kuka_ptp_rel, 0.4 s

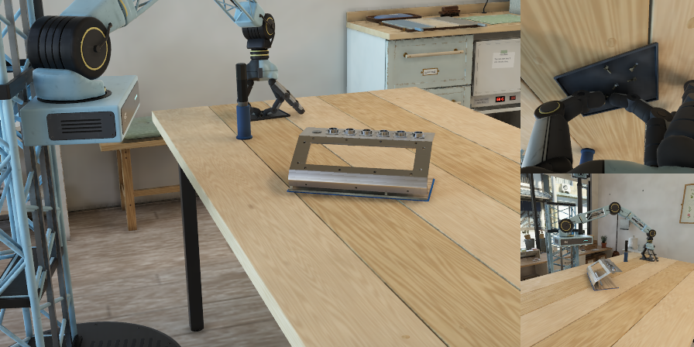R joints -62 65 -4 61 0 61 62, 500 714 8, 0 -13 -99, 100 -4 1, 6, tips 0 -16 158, 30 124 157, 0 14 160, -30 125 157. Torso joints 464. Camera 408 -1680 579, 3 95 -31, 100 -4 -3

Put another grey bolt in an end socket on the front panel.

PTP_REL {A1 0.00, A2 0.11, A3 0.00, A4 -0.12, A5 0.00, A6 0.02, A7 0.01}
GRIP(0.0)
SET_thumb({thumb_x 0.0, thumb_y 4.4, thumb_z 0.0})
SET_middle({middle_x 0.0, middle_y -4.9, middle_z -0.1})
